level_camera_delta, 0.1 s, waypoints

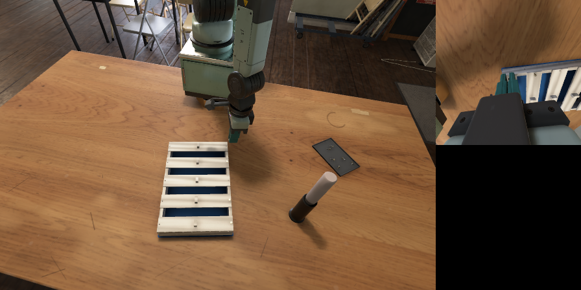R 72 564 473, -6 100 -1, 9 0 -100, 6. Camera 651, 3 79 62, 100 -4 0

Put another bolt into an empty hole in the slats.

R492510501500500501494
